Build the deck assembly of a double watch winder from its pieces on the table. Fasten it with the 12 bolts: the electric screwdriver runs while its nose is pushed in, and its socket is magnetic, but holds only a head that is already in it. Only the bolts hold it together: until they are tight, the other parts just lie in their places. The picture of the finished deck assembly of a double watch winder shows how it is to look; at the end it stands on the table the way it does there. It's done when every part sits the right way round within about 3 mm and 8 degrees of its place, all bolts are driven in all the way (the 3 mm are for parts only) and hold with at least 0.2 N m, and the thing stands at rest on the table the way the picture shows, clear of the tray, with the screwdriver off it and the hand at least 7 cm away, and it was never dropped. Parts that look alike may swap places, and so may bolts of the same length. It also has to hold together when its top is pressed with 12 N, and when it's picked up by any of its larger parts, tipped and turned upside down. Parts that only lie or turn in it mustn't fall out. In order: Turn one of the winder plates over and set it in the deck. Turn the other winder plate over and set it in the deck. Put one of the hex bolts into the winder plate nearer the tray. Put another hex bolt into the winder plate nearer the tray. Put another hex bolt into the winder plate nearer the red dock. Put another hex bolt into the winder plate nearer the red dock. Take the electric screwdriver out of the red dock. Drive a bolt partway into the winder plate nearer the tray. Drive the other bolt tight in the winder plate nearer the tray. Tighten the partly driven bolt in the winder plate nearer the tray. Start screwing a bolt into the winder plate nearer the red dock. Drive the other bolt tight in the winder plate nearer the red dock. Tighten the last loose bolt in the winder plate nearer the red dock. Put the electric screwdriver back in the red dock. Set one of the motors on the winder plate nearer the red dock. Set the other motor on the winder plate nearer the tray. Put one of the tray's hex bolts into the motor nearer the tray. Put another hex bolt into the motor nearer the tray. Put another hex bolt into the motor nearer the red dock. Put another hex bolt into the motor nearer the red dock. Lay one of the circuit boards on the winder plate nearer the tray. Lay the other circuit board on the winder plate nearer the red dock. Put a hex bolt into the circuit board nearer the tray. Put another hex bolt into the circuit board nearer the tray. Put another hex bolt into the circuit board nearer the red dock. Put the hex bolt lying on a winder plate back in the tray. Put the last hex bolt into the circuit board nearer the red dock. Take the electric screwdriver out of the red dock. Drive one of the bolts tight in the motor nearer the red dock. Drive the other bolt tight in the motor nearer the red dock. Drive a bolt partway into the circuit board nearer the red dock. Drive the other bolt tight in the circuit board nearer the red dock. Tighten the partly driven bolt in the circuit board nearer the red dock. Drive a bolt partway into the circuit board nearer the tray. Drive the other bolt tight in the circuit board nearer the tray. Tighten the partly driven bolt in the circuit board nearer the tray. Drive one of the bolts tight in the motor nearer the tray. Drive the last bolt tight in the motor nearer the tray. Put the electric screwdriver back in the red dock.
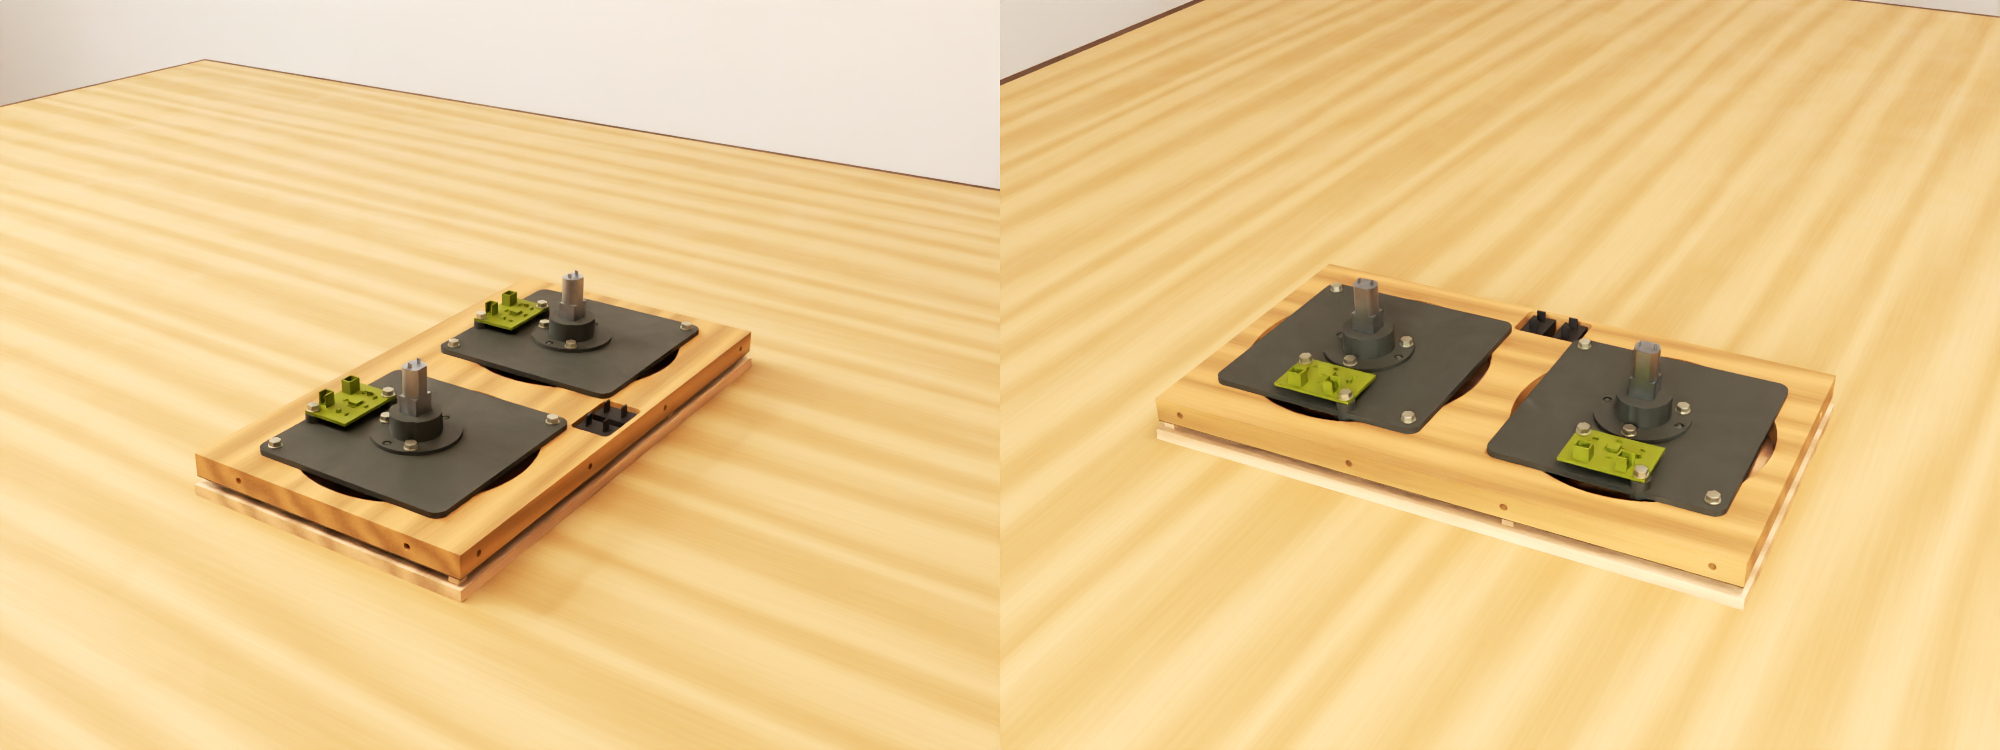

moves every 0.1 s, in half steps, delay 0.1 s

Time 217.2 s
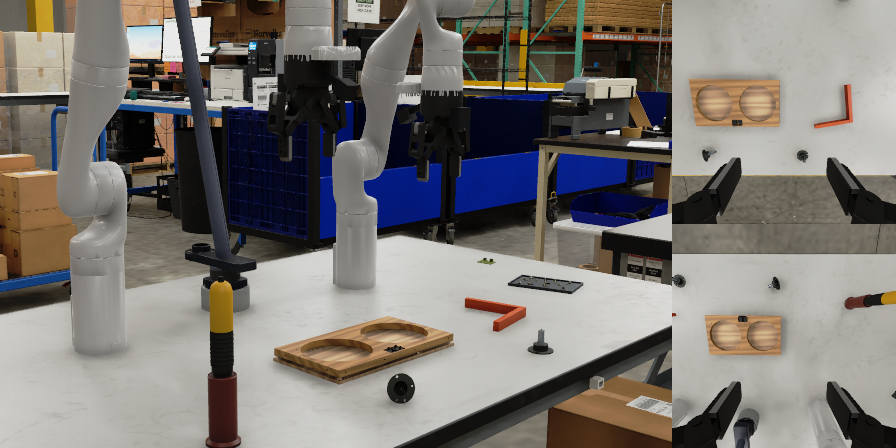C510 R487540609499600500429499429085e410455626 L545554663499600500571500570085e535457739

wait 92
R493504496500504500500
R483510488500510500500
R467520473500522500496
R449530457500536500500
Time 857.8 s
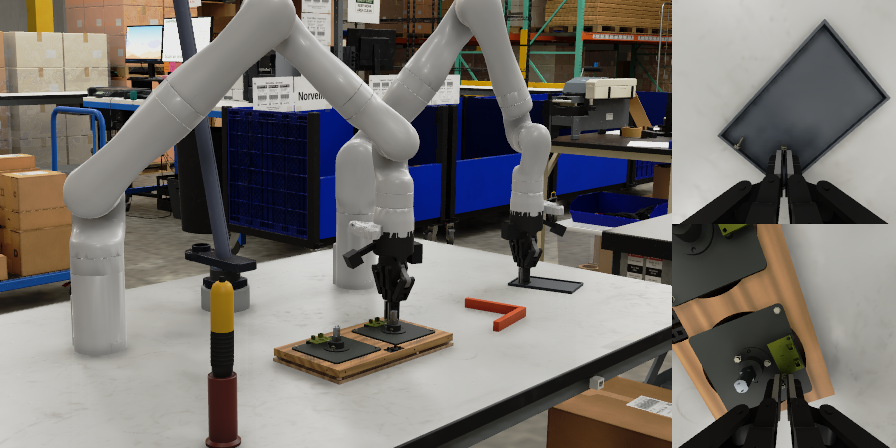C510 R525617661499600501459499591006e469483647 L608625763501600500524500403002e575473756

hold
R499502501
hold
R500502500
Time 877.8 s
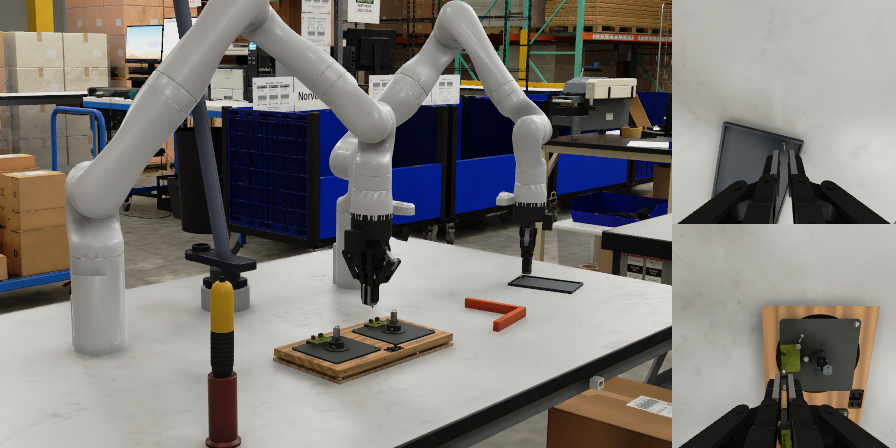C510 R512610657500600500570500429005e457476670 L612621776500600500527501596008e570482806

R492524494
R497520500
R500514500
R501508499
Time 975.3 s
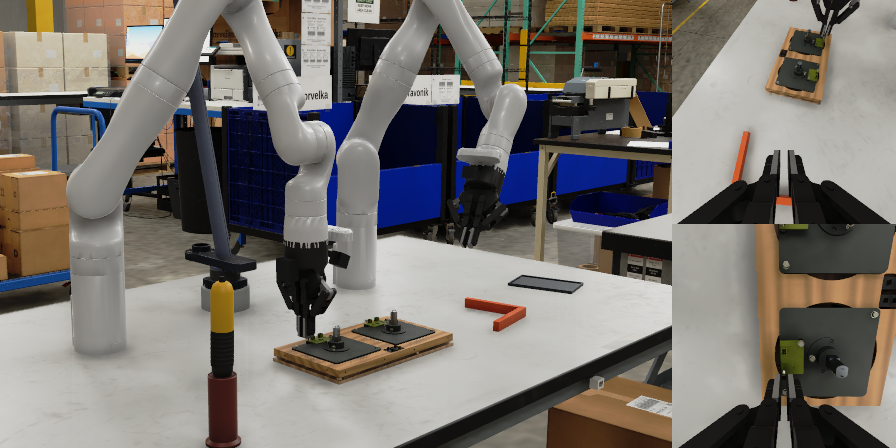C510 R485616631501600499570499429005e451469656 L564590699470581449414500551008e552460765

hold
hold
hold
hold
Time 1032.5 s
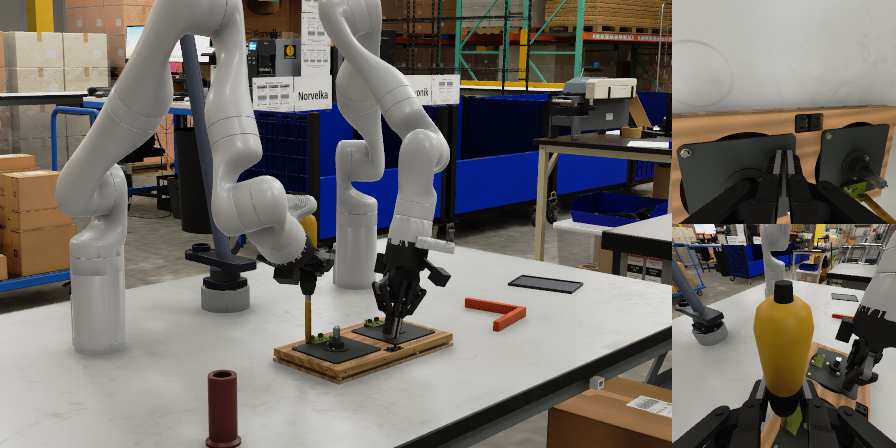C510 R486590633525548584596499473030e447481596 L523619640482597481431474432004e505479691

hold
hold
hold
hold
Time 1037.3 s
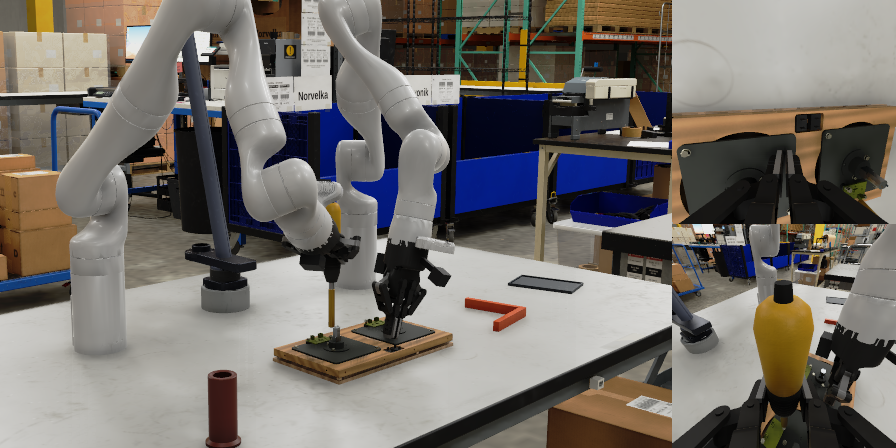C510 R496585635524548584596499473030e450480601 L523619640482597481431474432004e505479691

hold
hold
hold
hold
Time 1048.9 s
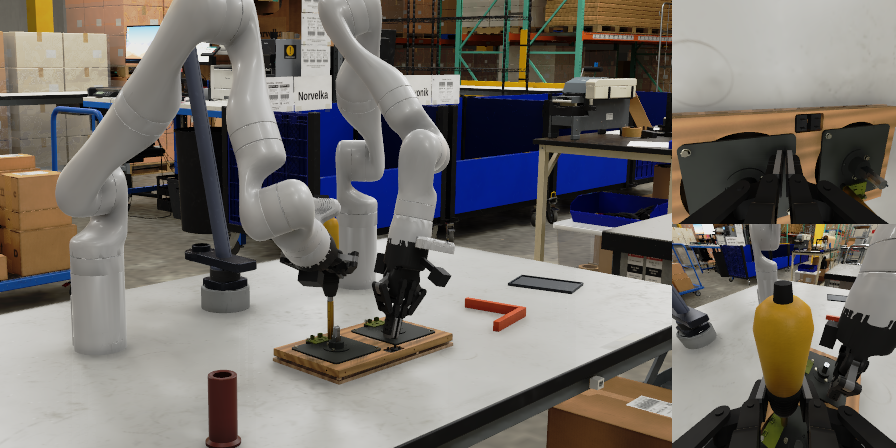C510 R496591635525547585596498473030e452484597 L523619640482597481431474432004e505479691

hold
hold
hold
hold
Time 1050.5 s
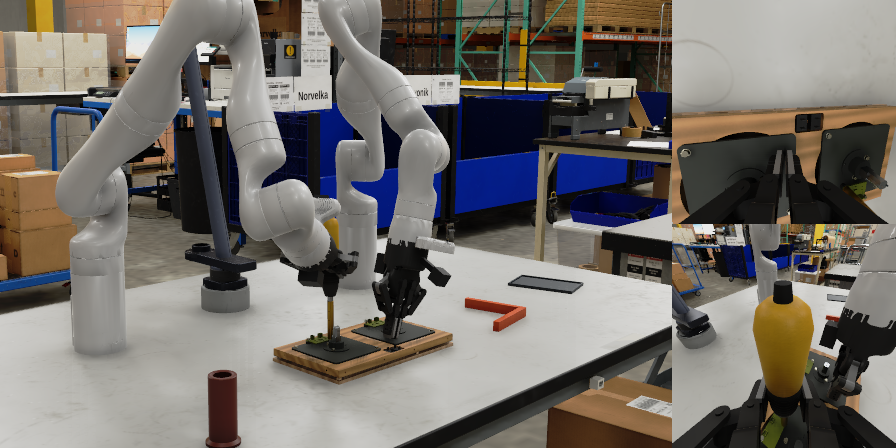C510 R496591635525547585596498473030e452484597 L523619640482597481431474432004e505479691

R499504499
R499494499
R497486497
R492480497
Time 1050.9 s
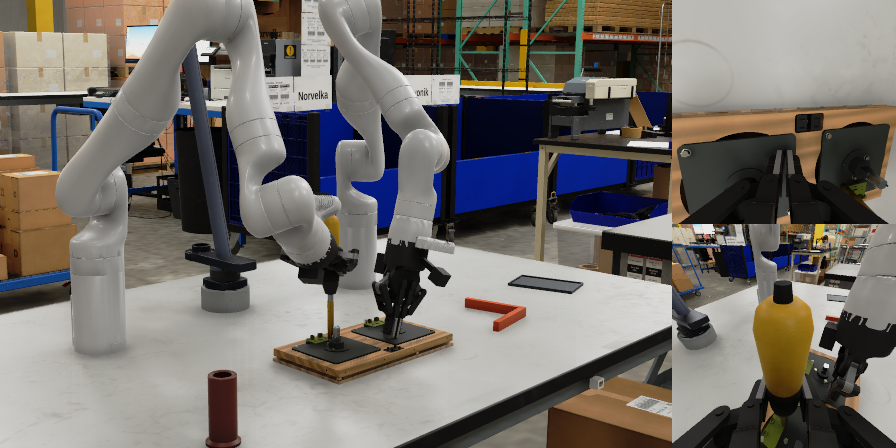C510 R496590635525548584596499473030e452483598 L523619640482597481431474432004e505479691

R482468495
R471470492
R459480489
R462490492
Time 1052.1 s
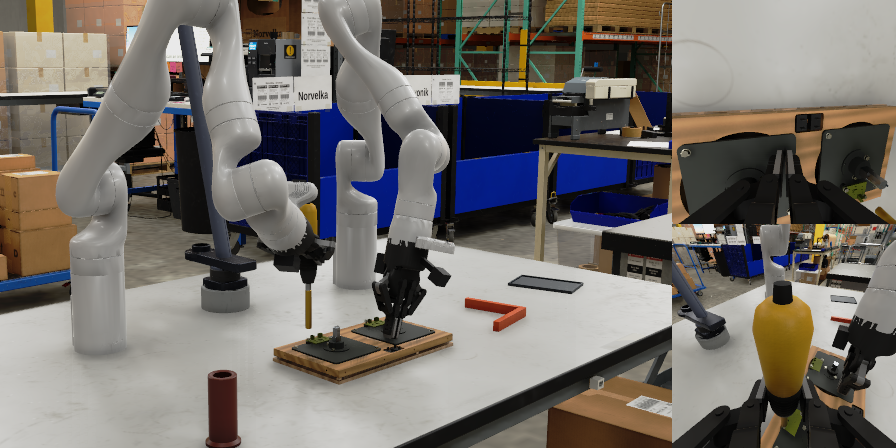C510 R486585633524548584596499472030e445478599 L523619640482597481431474432004e505479691

hold
hold
hold
hold
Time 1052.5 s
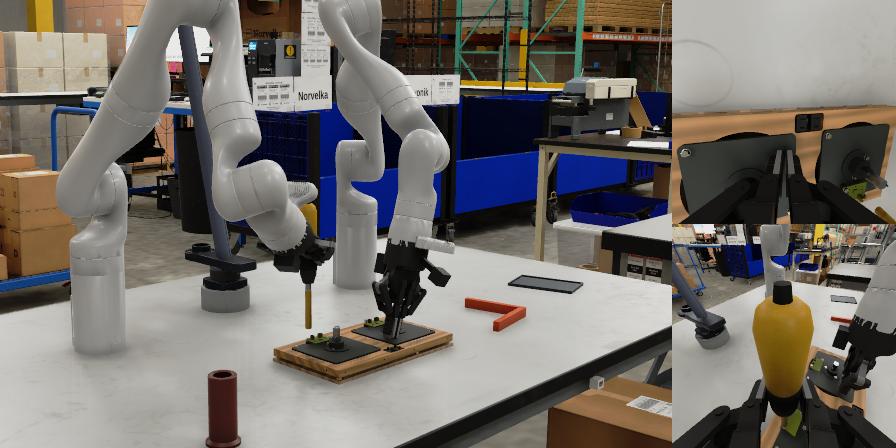C510 R486585633524548584596499472030e445478599 L523619640482597481431474432004e505479691

hold
hold
hold
R500502500
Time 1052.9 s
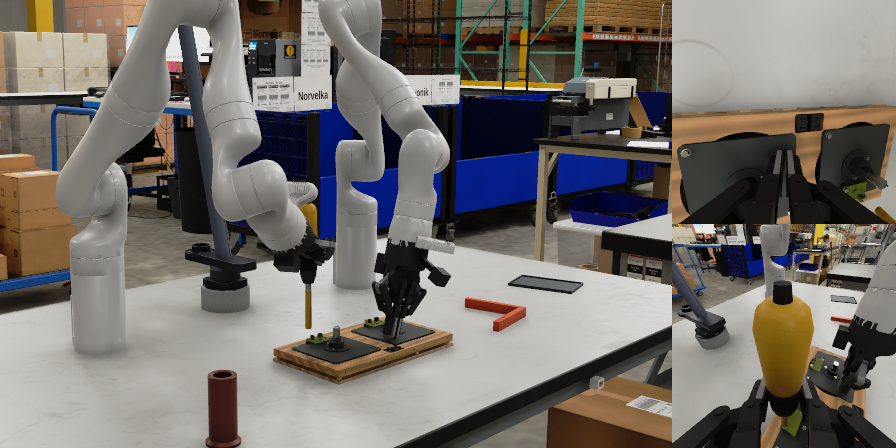C510 R486585633524548584596499472030e445478599 L523619640482597481431474432004e505479691

R500510500
R499514499
R499512499
R499510499
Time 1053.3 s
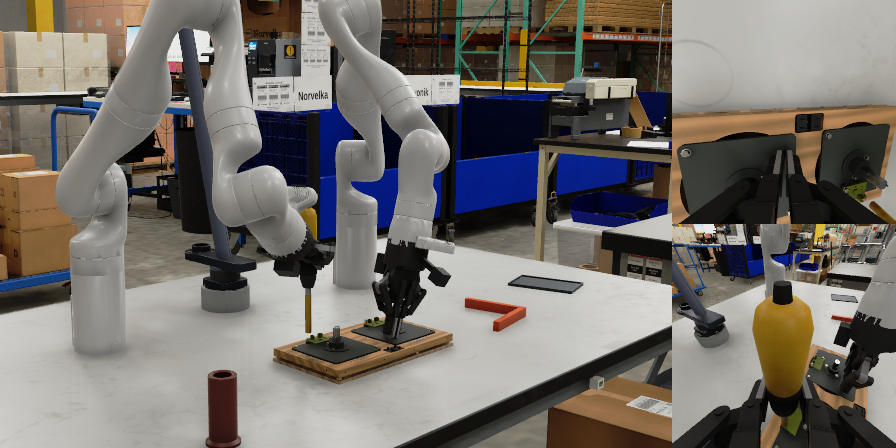C510 R486587633525548584596499473030e446480597 L523619640482597481431474432004e505479691

R500508500
R500506500
R500504500
R500504500
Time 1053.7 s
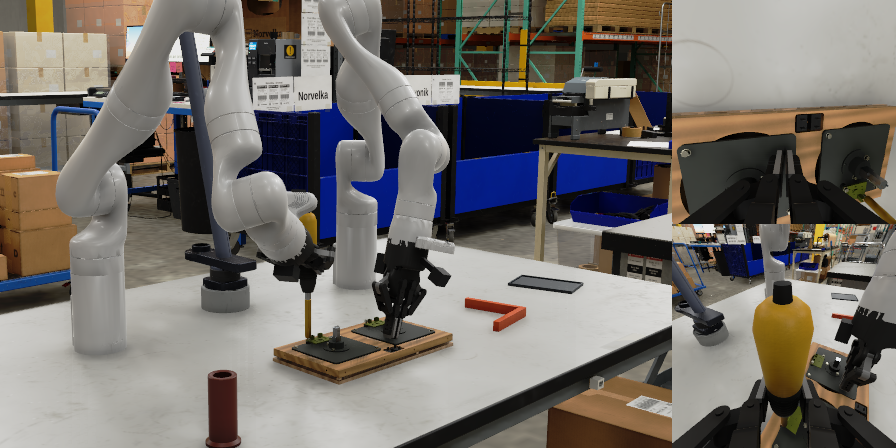C510 R486589633524548584596499472030e447481596 L523619640482597481431474432004e505479691

R500504500
R499506499
R497510500
R499512499
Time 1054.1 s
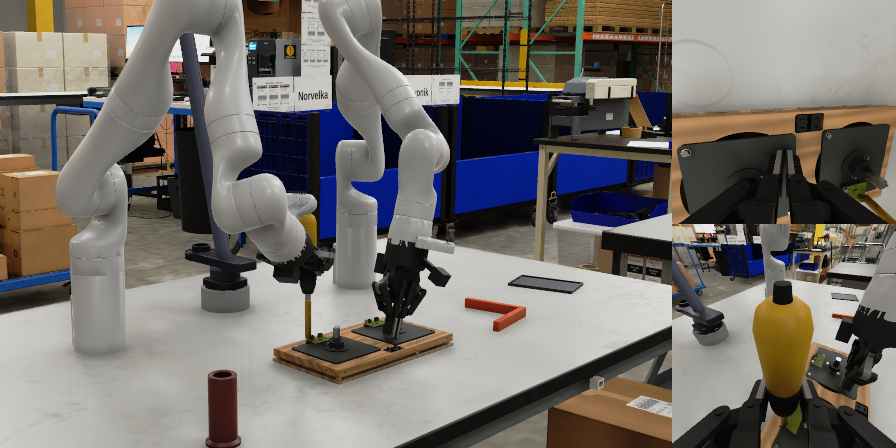C510 R486590633525548584596499473030e447481596 L523619640482597481431474432004e505479691

R500510500
R500510500
R497510500
hold
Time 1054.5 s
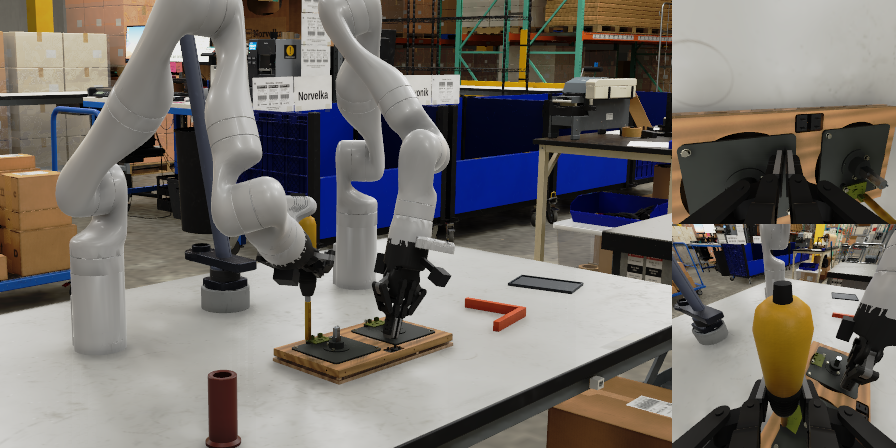C510 R486590633525548584596498473030e447482596 L523619640482597481431474432004e505479691

R496510498
hold
R497510497
hold
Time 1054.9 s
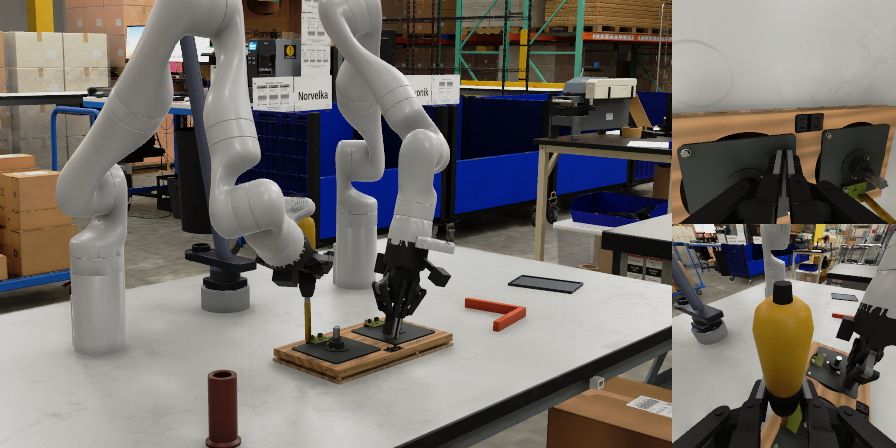C510 R486591633525547584596498473030e447482595 L523619640482597481431474432004e505479691

hold
R499508499
R499510499
hold
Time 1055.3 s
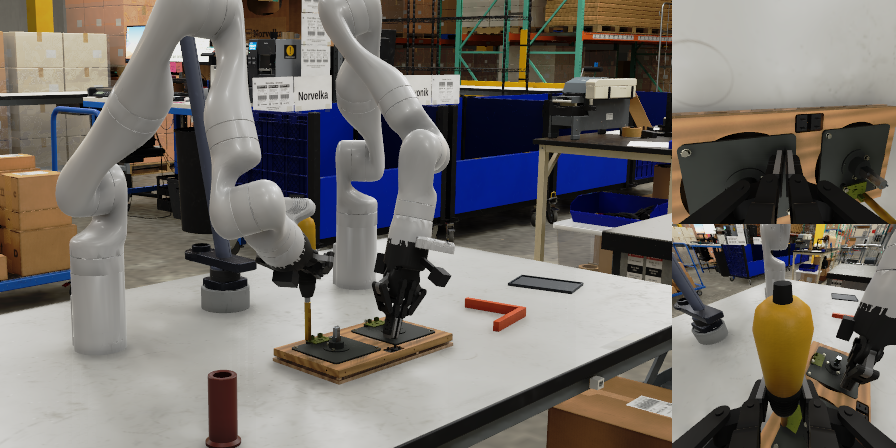C510 R486591633525547585596498473030e448482595 L523619640482597481431474432004e505479691

hold
hold
hold
R499510499
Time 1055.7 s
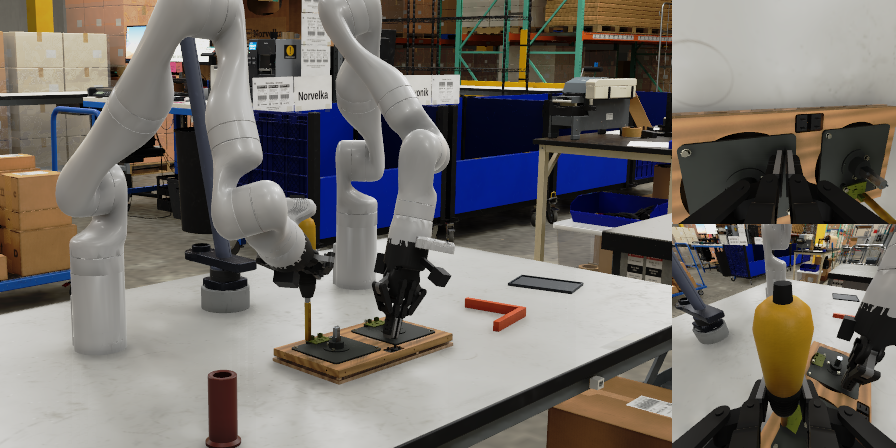C510 R486591633524548585596498473030e448482595 L523619640482597481431474432004e505479691

hold
hold
R499510499
hold
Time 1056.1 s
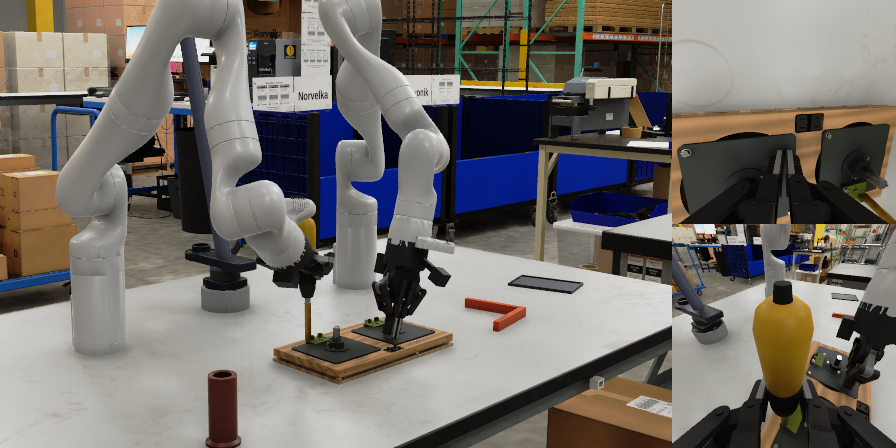C510 R486591633525547584596498473030e448482595 L523619640482597481431474432004e505479691

hold
hold
hold
hold
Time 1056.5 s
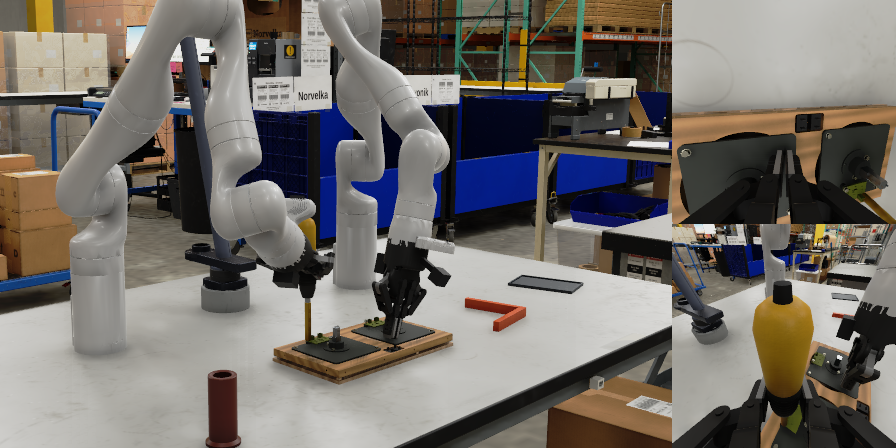C510 R486591633525547584596498473030e448482595 L523619640482597481431474432004e505479691

hold
hold
hold
hold
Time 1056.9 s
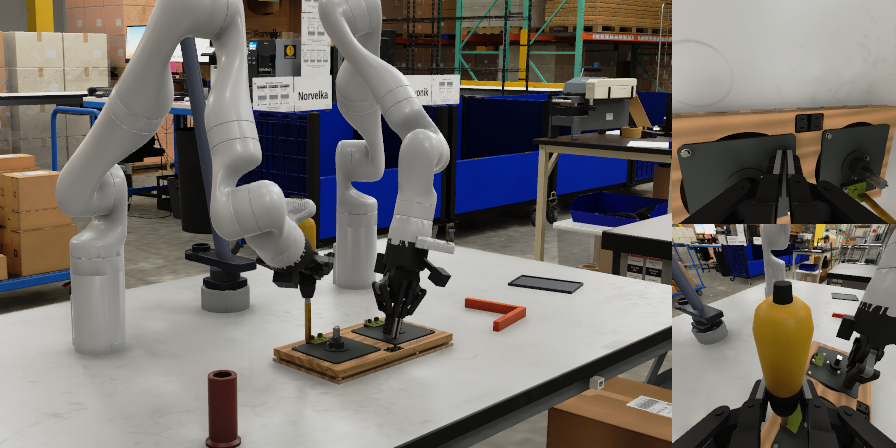C510 R486591633525547584596498473030e448482595 L523619640482597481431474432004e505479691

hold
hold
hold
hold
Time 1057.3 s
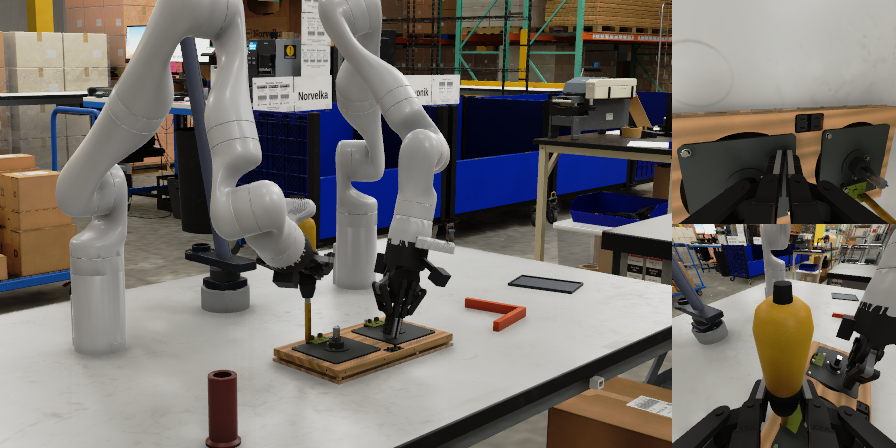C510 R486591633525547584596498473030e448482595 L523619640482597481431474432004e505479691

hold
hold
hold
hold
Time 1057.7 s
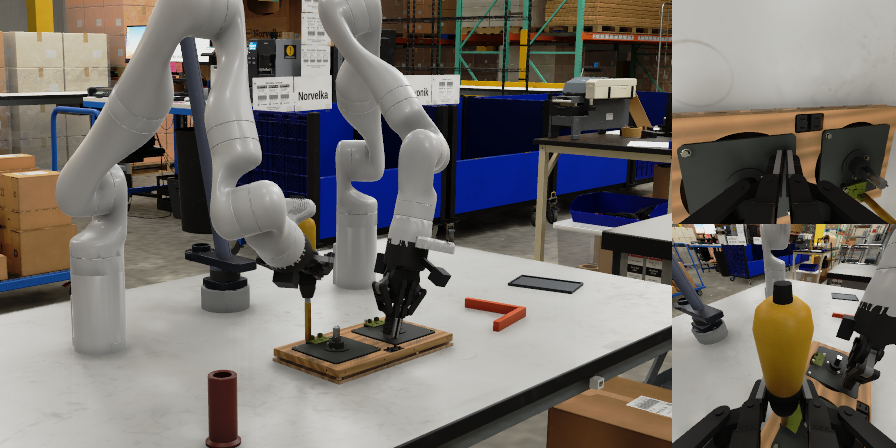C510 R486591633525547584596498473030e448482595 L523619640482597481431474432004e505479691

hold
hold
hold
hold
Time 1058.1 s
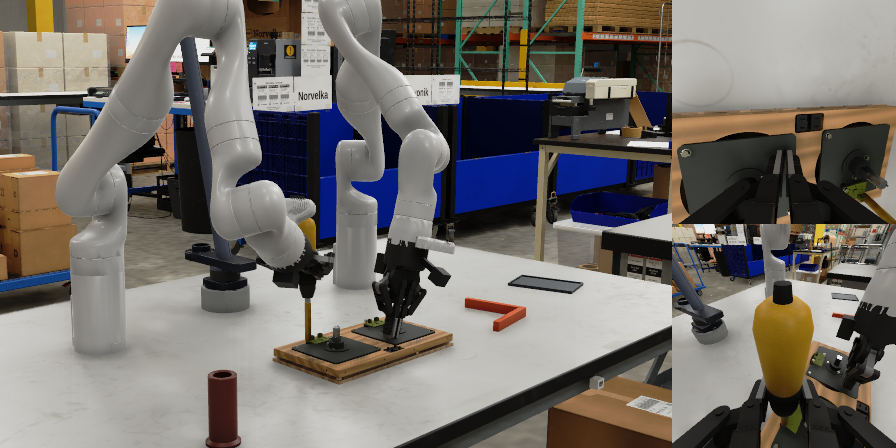C510 R486591633525547584596498473030e448482595 L523619640482597481431474432004e505479691

hold
hold
hold
hold
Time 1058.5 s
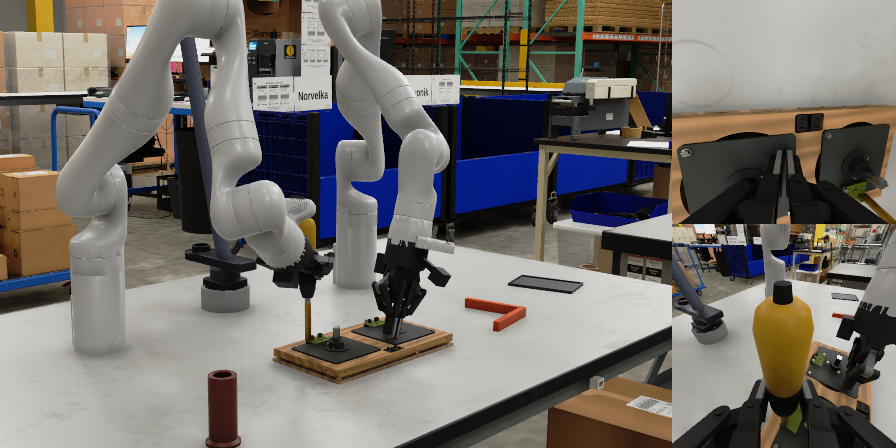C510 R486591633525547584596498473030e448482595 L523619640482597481431474432004e505479691

hold
hold
hold
hold
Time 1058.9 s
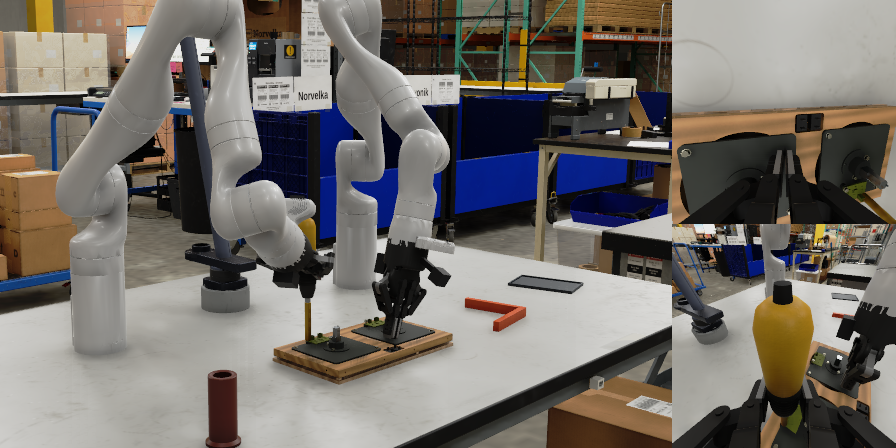C510 R486591633525547584596498473030e448482595 L523619640482597481431474432004e505479691

hold
hold
hold
hold
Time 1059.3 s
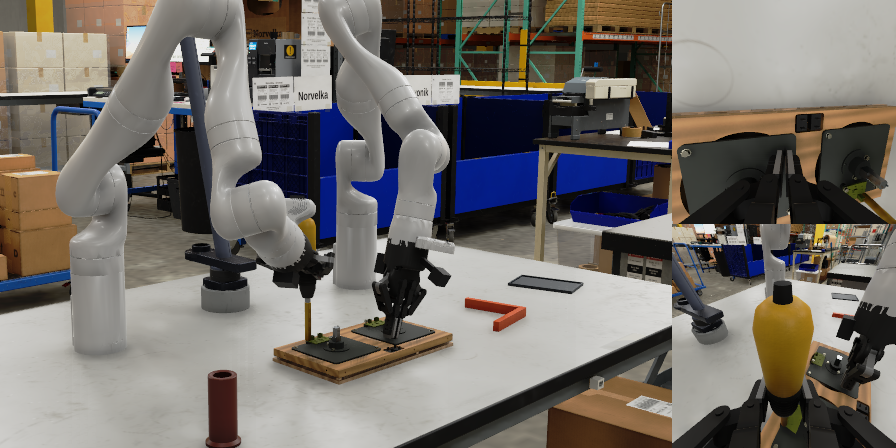C510 R486591633525547584596498473030e448482595 L523619640482597481431474432004e505479691

hold
hold
hold
R499506499
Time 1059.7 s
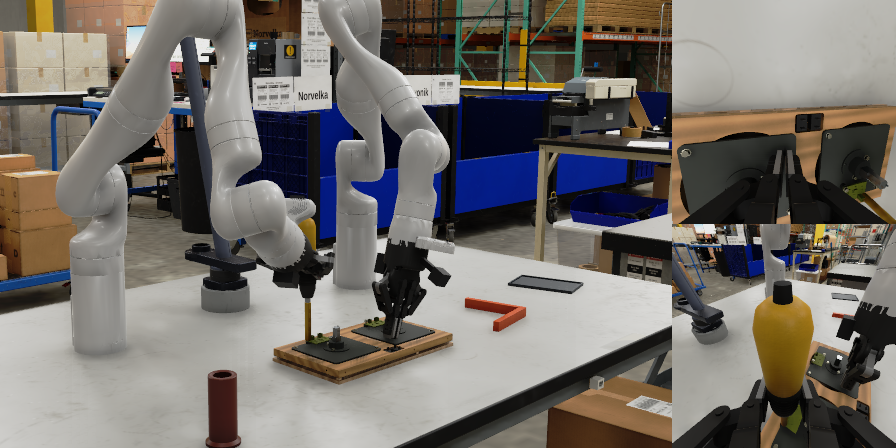C510 R486591633525547584596498473030e448482595 L523619640482597481431474432004e505479691

R499502499
R499492499
R497482497e497488517
R497474497
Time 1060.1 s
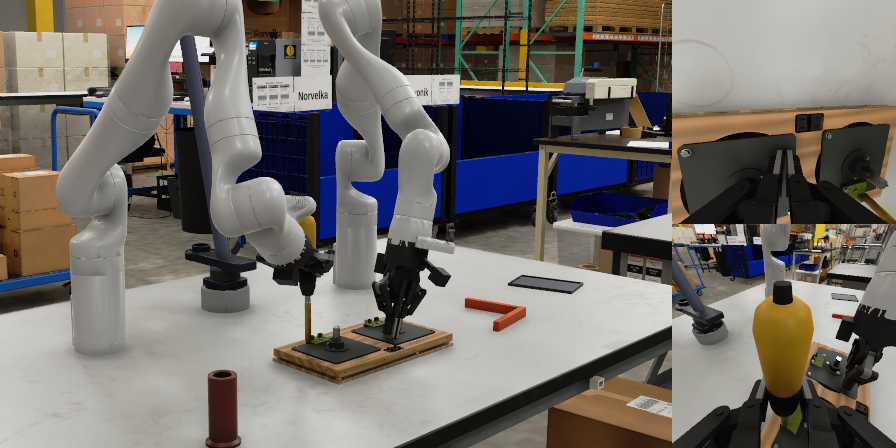C510 R486589633525547584596499473030e447481596 L523619640482597481431474432004e505479691

R499468499
R501476501 L497508503
R501488501 L497502503
R503488503 L498488504
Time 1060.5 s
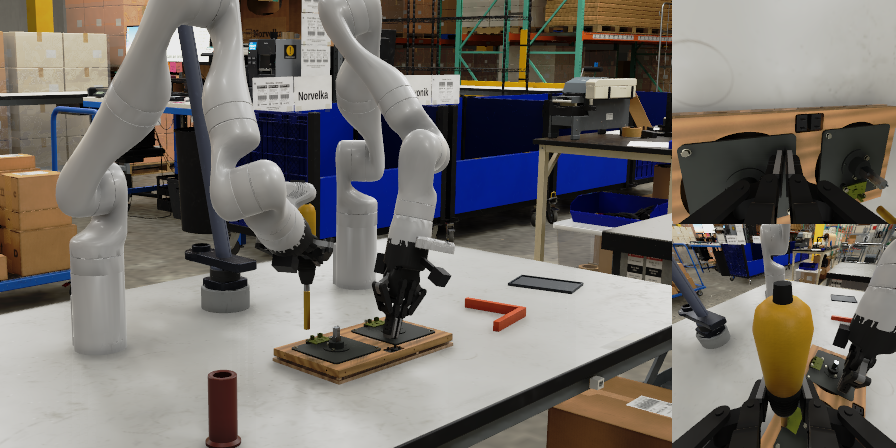C510 R486585633525549584596499472030e445478599 L523618640482597482431475432004e505479691

R508486509 L501470504
R523474522 L507448502501498501500
R538462538 L510434507504494504500e489474532
R552460550 L518430516511482512500
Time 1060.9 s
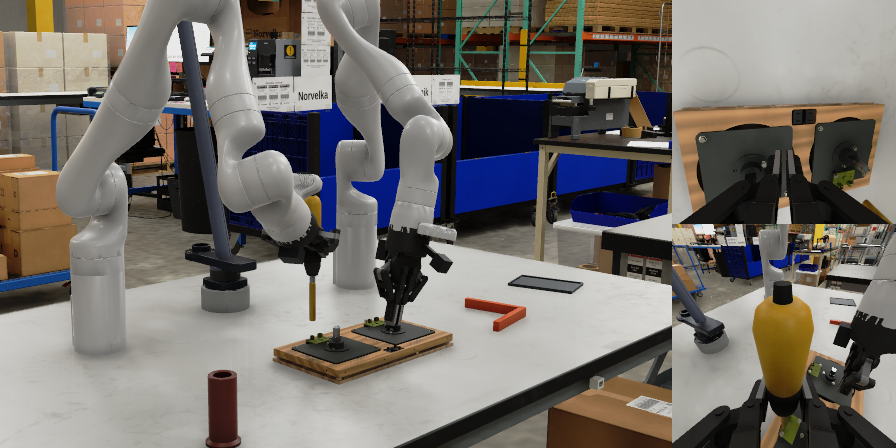C510 R490579637524548584596499473030e445475604 L524609641481597483433474431005e503475696

R557470556 L529434525516468520500
R560486559 L540450531526456528500
R559506557 L541470533533448532500
R555524556 L543496537536446532500
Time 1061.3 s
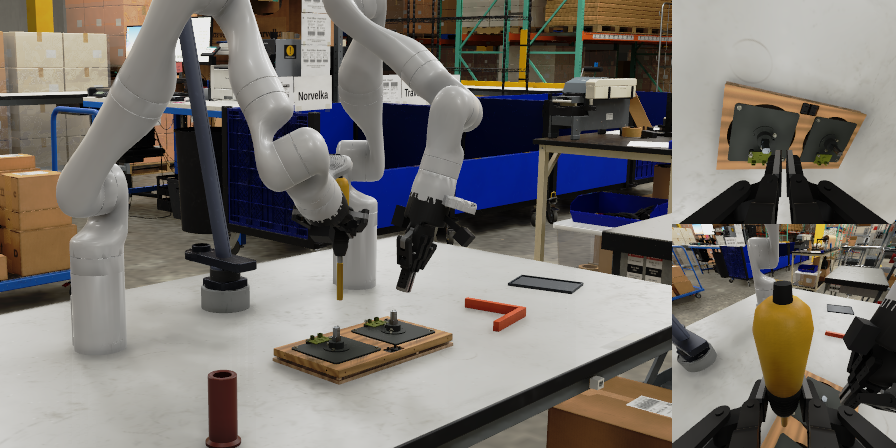C510 R504577651524548584596500473030e448474611 L532597648466594492467480408005e510475696

R551536551 L543524537537448531500
R541538541 L538544533536454527500
R523530525 L523558525528468521500e550566440
R510518507 L509558513517482512500
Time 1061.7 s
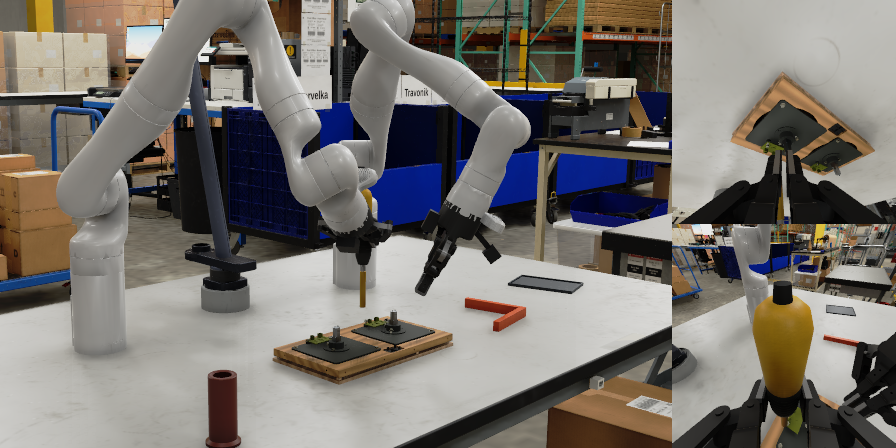C510 R511584659524548584596500473030e456479613 L538605653453588500495497400005e522486684

R503510500 L500552506507492504500
R500506500 L494540503
R500502500 L496528501
L499516499
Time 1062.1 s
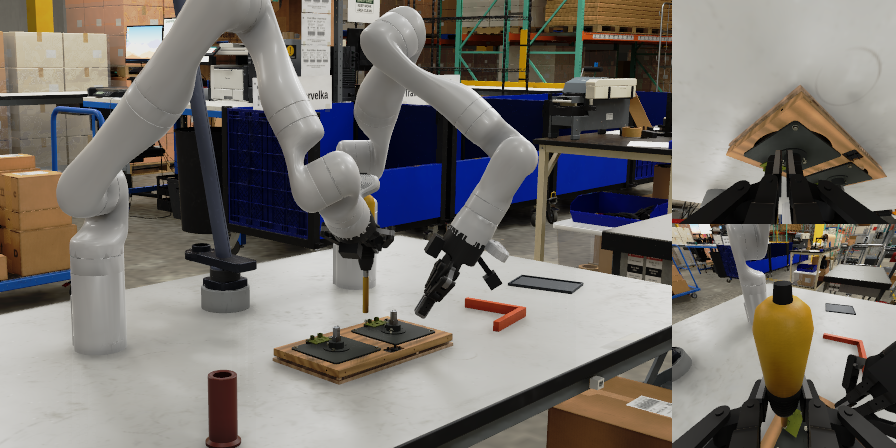C510 R512585659524548584596499473030e457480613 L538614654451587501499500400005e525492679

hold
hold
L500500500
hold
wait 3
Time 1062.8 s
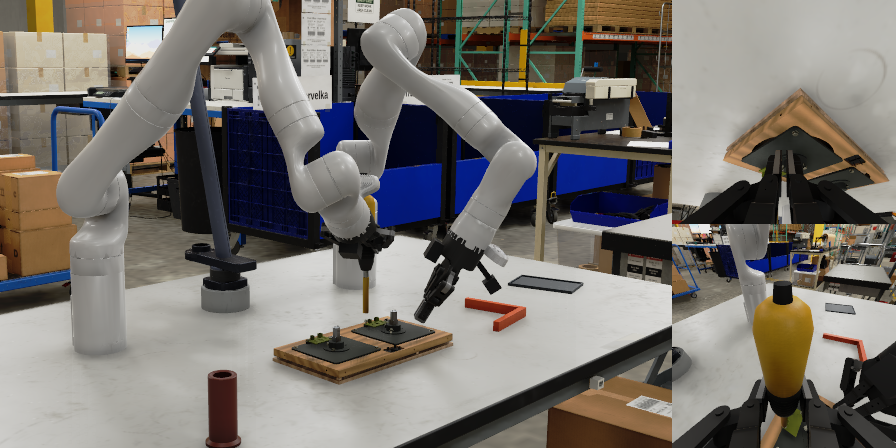C510 R512585659524548584596499473030e457480613 L538615654451587501499500400005e525493679

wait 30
R501502499 L500502500
R501506499 L500504500
R501510499 L499508501
R500510500 L499512501
R499508499 L499514501
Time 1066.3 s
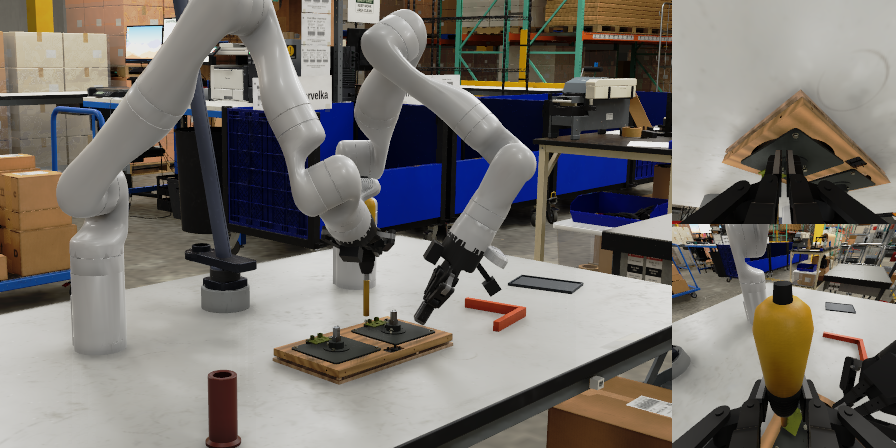C510 R512587659524548584596499473030e458481612 L537617654451587501499500400005e525494678

R500506500 L499512501
R500504500 L499510501
R500504500 L500510503
R499504499 L500512503
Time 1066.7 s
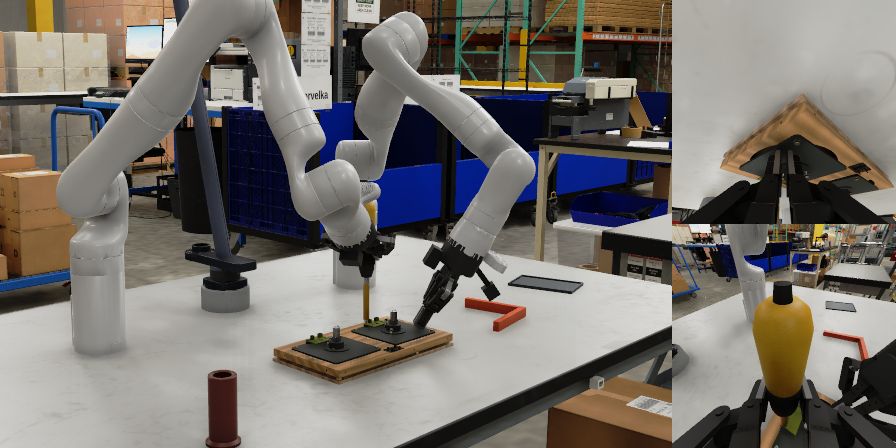C510 R512588659524548584596499473030e459482611 L537618654451587501499500400004e526494678

R499504499
R500506497 L500514503
R501504499
R500506500
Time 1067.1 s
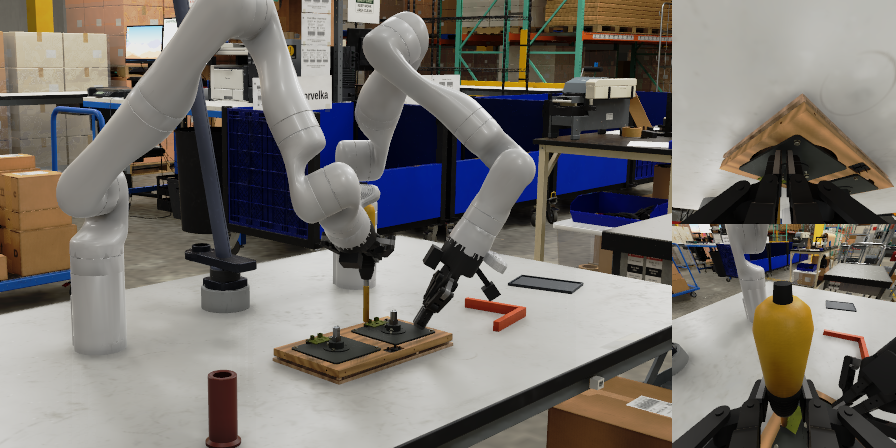C510 R512589658524548584596499473030e459482611 L537618654451587500499500400004e526494678

hold
hold
R499504501
R497504500
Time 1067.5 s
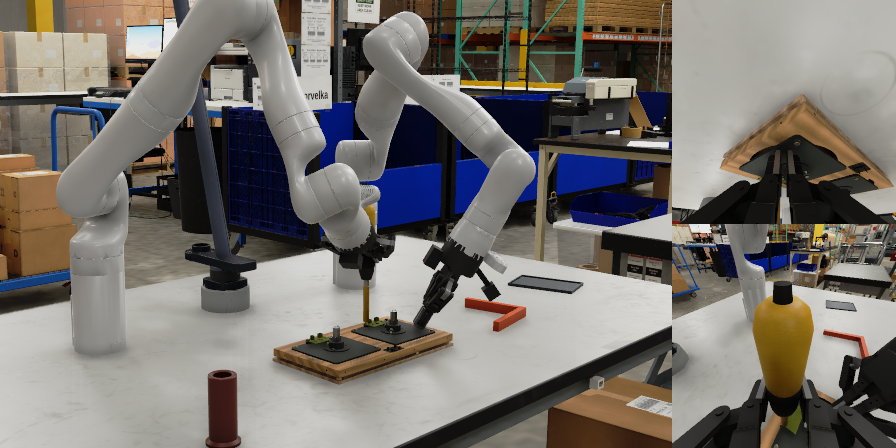C510 R512589658525548584596499473030e459482611 L537618654451587500499500400004e526494678

hold
R499506499
hold
hold
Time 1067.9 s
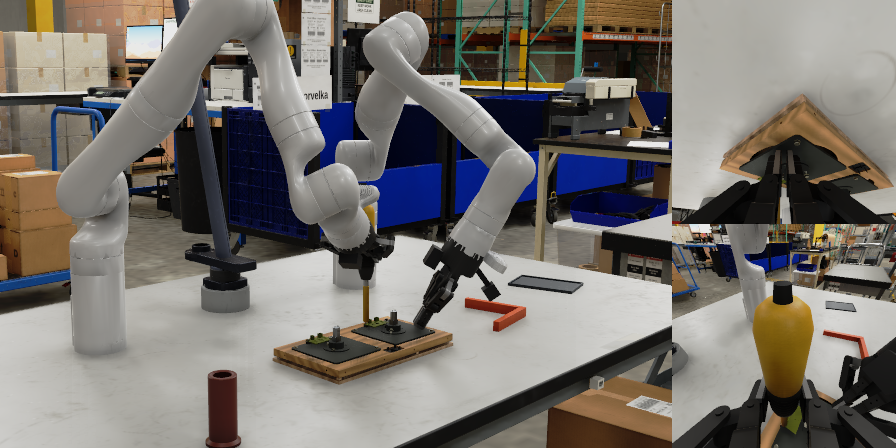C510 R512589658525548584596499473030e459483611 L537618654451587500499500400004e526494678

hold
hold
hold
hold
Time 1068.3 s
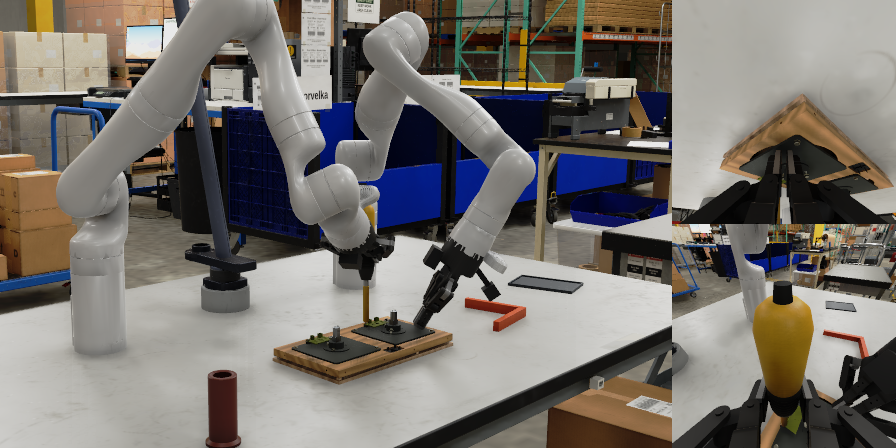C510 R512589658525548584596499473030e459483611 L537618654451587500499500400004e526494678

hold
R499508499
R499510499
R499512499
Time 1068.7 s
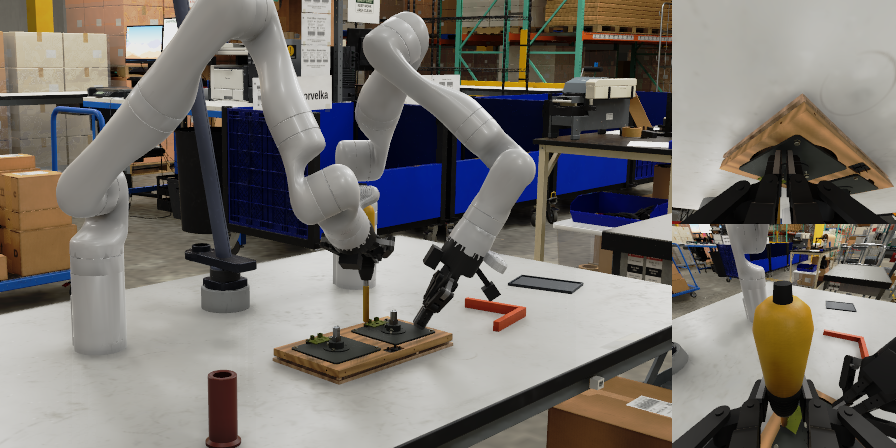C510 R512590658525548584596499473030e459483610 L537618654451587500499500400004e526494678

R499512499
R497512500
hold
hold
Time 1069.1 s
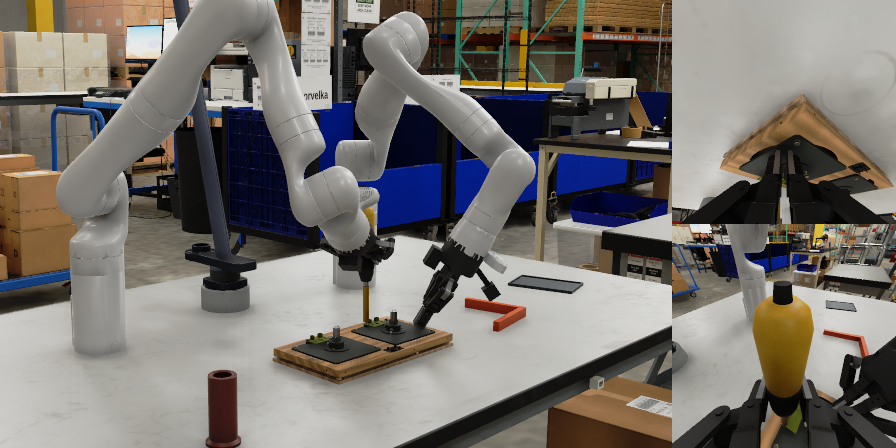C510 R512590658525548584596498473030e460483610 L537618654451587500499500400004e526494678

R496510498
hold
R497510497
hold
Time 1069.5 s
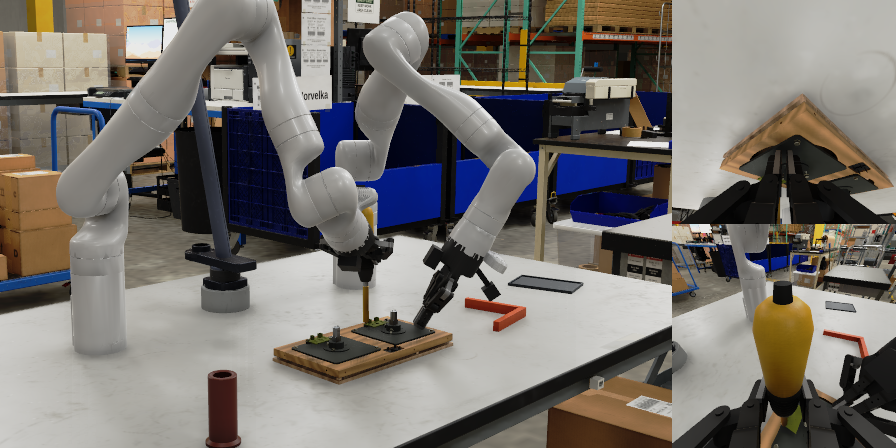C510 R512590658525547584596498473030e460483610 L537618654451587500499500400004e526494678

hold
R499508499
R500506500
R500504500
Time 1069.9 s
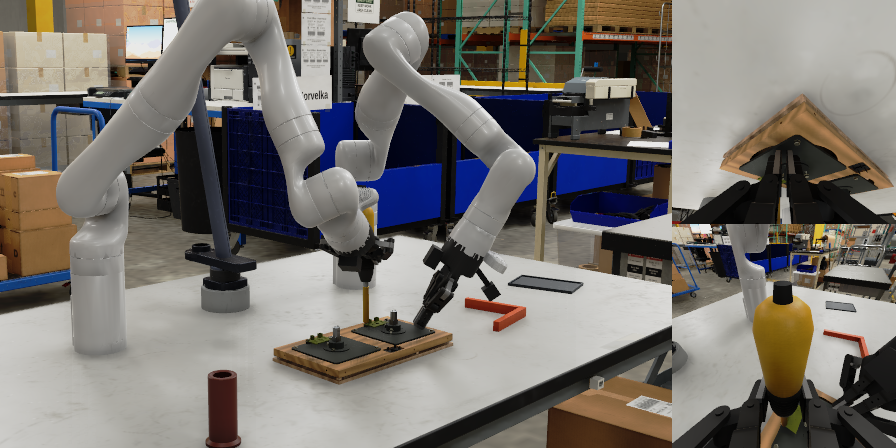C510 R512590658525548584596499473030e460483610 L537618654451587500499500400004e526494678

R499500501
R499500501
hold
hold
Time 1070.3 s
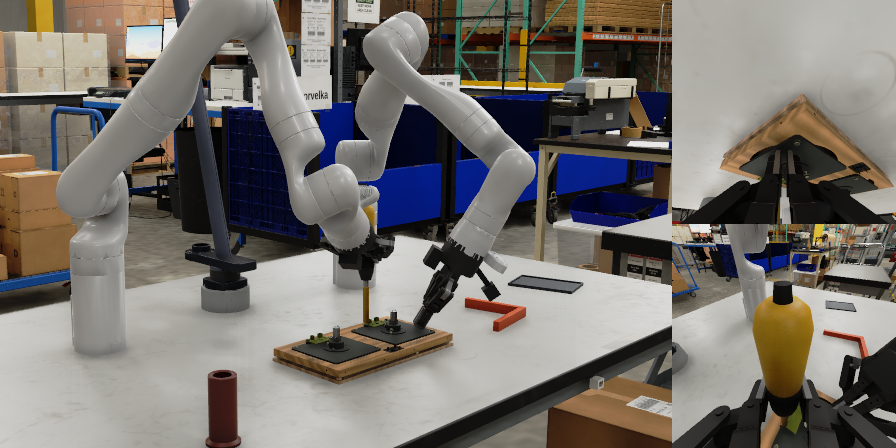C510 R512589659525548584596499472030e459482611 L537618654451587500499500400004e526494678

hold
hold
hold
hold
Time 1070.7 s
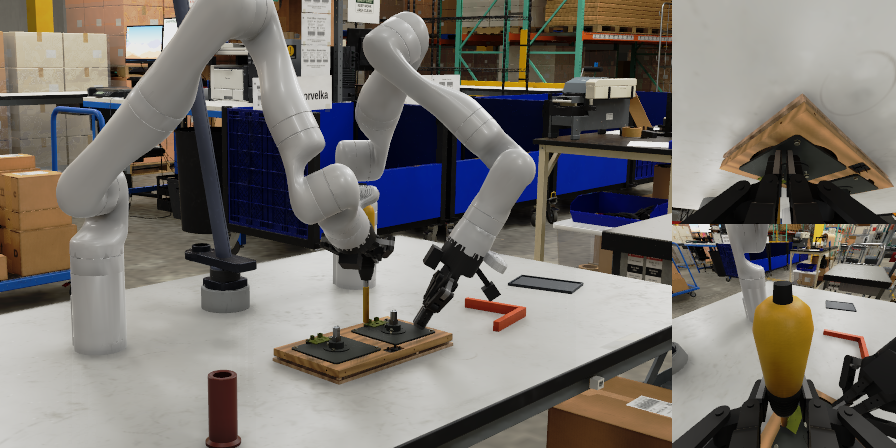C510 R512589659525548584596499472030e459482611 L537618654451587500499500400004e526494678

hold
hold
hold
hold
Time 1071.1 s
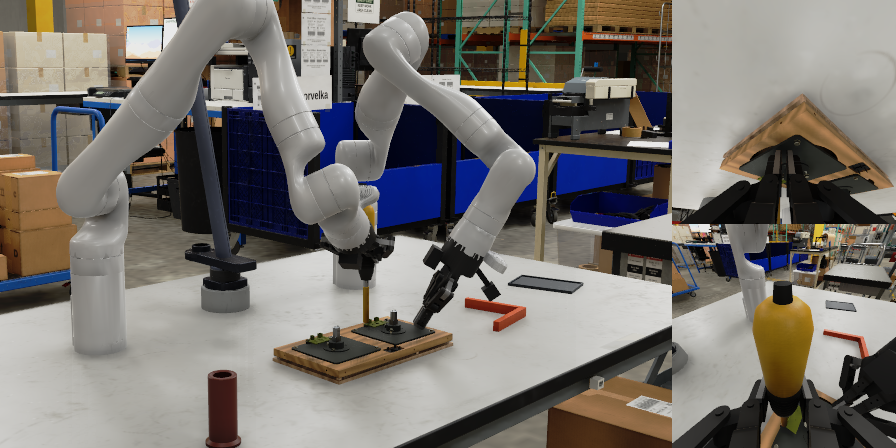C510 R512589659525548584596499472030e459482611 L537618654451587500499500400004e526494678

hold
hold
hold
hold
